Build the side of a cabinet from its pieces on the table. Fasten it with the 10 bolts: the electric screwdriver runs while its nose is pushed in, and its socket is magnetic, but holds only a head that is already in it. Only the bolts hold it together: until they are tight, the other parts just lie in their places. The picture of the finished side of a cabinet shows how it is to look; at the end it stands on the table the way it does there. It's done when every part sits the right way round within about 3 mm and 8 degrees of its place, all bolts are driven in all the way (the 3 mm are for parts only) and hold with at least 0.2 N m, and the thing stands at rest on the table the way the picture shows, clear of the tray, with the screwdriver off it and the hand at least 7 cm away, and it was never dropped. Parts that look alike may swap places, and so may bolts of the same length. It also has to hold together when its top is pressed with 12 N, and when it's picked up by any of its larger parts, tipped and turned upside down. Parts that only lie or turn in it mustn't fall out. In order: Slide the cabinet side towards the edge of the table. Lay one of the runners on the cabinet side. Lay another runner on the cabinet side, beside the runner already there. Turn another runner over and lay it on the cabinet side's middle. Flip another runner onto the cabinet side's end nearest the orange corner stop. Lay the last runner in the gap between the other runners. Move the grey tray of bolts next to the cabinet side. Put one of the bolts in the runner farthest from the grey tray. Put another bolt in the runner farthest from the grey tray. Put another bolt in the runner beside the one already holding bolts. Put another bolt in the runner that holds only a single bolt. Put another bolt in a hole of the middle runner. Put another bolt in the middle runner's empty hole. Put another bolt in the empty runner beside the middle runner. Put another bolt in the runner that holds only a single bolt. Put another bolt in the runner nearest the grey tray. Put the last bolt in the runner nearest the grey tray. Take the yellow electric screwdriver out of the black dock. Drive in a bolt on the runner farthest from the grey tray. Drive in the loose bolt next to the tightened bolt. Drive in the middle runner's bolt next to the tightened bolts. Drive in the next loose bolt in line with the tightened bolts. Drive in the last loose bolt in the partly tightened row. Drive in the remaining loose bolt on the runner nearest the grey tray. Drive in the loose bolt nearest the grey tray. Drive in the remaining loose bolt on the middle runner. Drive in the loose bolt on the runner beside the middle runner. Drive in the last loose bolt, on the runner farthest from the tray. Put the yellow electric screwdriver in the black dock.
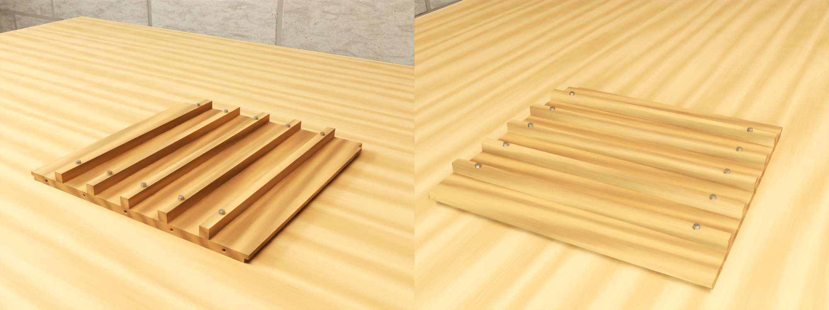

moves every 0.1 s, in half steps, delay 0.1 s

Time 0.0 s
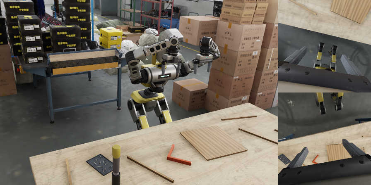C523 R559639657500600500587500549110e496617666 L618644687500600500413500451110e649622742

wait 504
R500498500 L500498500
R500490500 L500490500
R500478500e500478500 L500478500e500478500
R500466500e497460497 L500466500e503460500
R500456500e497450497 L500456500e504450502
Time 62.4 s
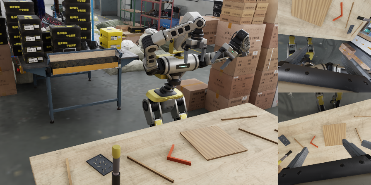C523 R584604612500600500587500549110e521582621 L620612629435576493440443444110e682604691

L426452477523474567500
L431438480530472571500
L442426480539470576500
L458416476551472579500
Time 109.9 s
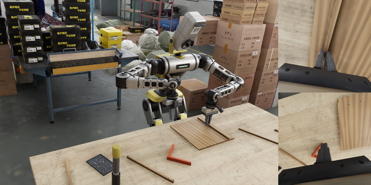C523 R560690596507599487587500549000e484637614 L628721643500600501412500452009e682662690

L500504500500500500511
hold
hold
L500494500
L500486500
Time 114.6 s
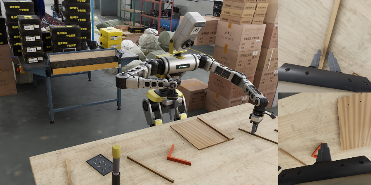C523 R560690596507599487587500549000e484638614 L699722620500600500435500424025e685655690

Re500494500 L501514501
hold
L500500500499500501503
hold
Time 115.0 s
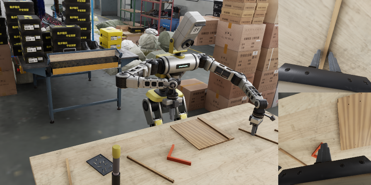C523 R560690596507599487587500549000e484637614 L699724620500600500435500424028e685654690

L500500500500500500471
hold
hold
hold
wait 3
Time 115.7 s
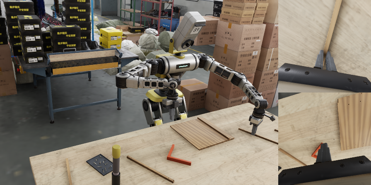C523 R560690596507599487587500549000e484637614 L699724620500600500435500424009e685654690

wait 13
L500496500
L500488500
L500474500
L500458500
L493450501
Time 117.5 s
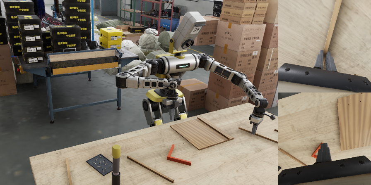C523 R560690596507599487587500549000e484637614 L699721620500600500435500424009e686653690

L477450505500502500500
L455456510500506500500
L430464514500510500500
L413472519501510501500
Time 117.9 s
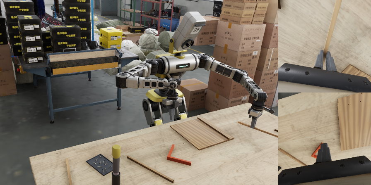C523 R560690596507599487587500549000e484637614 L694710621500600499433500426009e689650693

L403480523501512501500
L400486523501512501500
L399488519501512501500
L399490516501512501500
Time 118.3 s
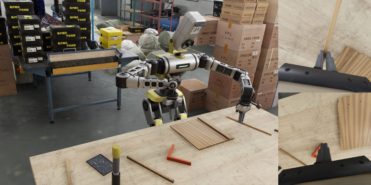C523 R560690596507599487587500549000e484637614 L673705626500600500427500432009e690650696

L403492518501512501500
L405496519500512500500e486502477
L403502521500512500500
L401508521501512501500
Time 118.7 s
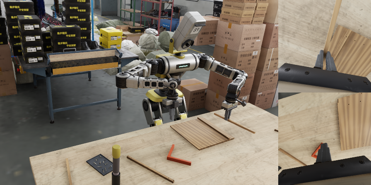C523 R560690596507599487587500549000e484637614 L652704630500600500421500439009e688651692

L401512521501512501500
L405516519500512500500
L412522518500512500500
L425526514501510501500
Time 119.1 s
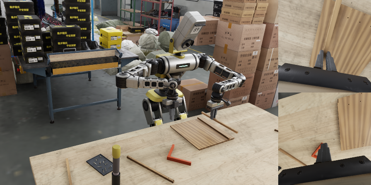C523 R560690596507599487587500549000e484637614 L630706635500600501416501446009e682655685

L446534510501506501500
L467538506499504501500e485516490
L486540503
L499532501
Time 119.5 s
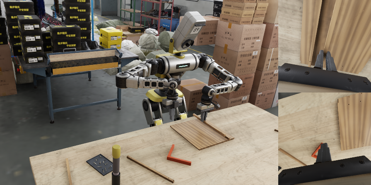C523 R560690596507599487587500549000e484637614 L618713637500600501413500451009e676659680

L503522500
L503512500
hold
L500502500
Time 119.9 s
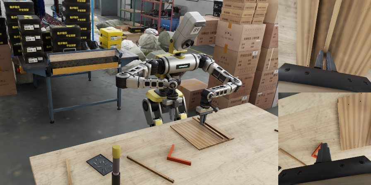C523 R560690596507599487587500549000e484637614 L618718637499600501413500451009e675661681

hold
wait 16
L500502497
L499504496
hold
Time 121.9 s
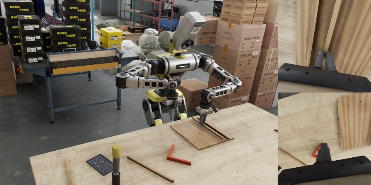C523 R560690596507599487587500549000e484637614 L618719637500600500413500451009e675662681

L500502500
L500504500
L500506500
L501504499
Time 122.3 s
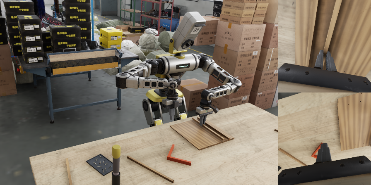C523 R560690596507599487587500549000e484637614 L618720637499600500413500451009e675662681

L501502499
L501502499
L501504501
L500504503
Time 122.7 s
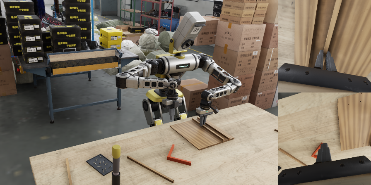C523 R560690596507599487587500549000e484637614 L618720637499600500413500451009e675662681

hold
L499504501
L497504500
L497504500
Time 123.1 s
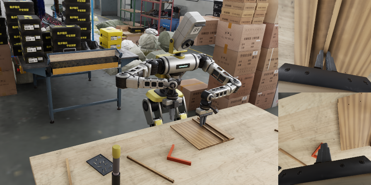C523 R560690596507599487587500549000e484637614 L618721637500600500413500451009e675663681

L499504499
hold
L500506500
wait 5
Le477570525
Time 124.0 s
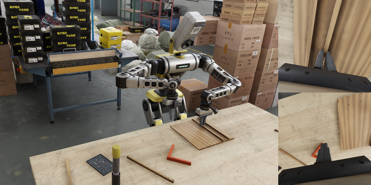C523 R560690596507599487587500549000e484637614 L617721637500600500413500451009e675663681

hold
hold
hold
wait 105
L500506500500500500514
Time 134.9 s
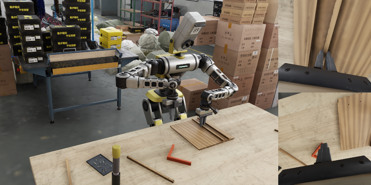C523 R560690596507599487587500549000e484637614 L617721637500600500413500451009e672671684

L500506500500500500511
hold
hold
R499500499500500500514 L501498499
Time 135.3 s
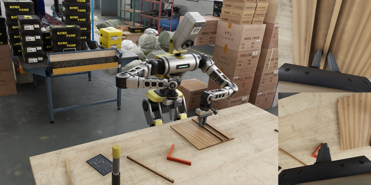C523 R560690596507599487587500549000e484637614 L617722637500600500413500451020e672672684

R490500490500498500506 L500490500
R479500478501496501506 L500478500
R460498461503492503500 L501462501
R443496444503490503507 L506448503
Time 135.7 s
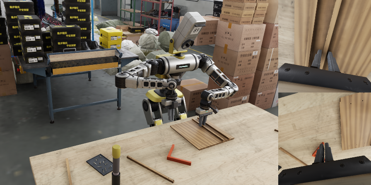C523 R557690594507599488587500550009e483637615 L617720637500600500413500451020e672671684

R431500436503488503500 L521440510499500499500
R426504435503486503508 L539440521499500499500e539460518
R425510433504484504500 L560444525496500498500e557442531
R424514432504484504507 L576450530494500497500e565438548
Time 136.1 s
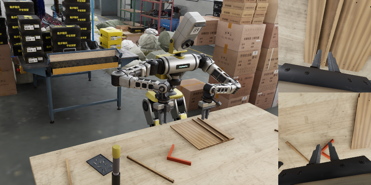C523 R543689581506599491582501558024e476636620 L622707639500600499413500451020e677665685

R424518432504486504500 L583458534494500497500
R424518435503486503504 L586462537494500497500
R424522435503484503500 L590466539496500496500
R425526433503484506500 L591468537496500496500
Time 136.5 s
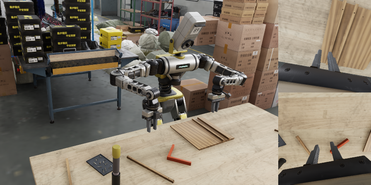C523 R526693566504600495575500567035e475637622 L640697647502600494413499451020e690654699

R428530433503486506500e520502481 L591474537494500497500
R431534436503486503500 L591478537494500497500
R438538444503486503500 L586486534496500496500
R446544452501488504504 L574492528496500496500
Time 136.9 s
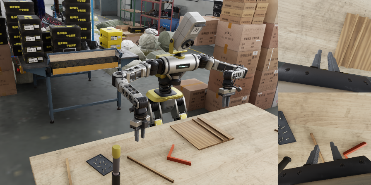C523 R510699552502600499567499575035e479638618 L660691655505599490413499451020e697648719

R463548464501492504500 L555496520
R479548478500494503497 L534500512499500499500
R493540487 L515502505
R497526494
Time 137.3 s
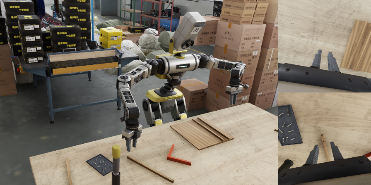C523 R501710544500600501561499579036e486642613 L672690660506599487412499452020e698645731

R500512497
hold
hold
hold
hold
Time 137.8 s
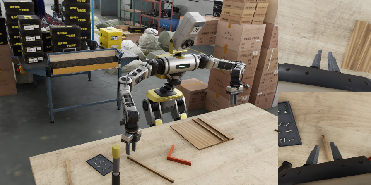C523 R501713543500600500561500579036e487643612 L673690660507599487413500452020e698645732

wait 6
R501502501500500500503
R504510504
R506520506500500500490
R507530510
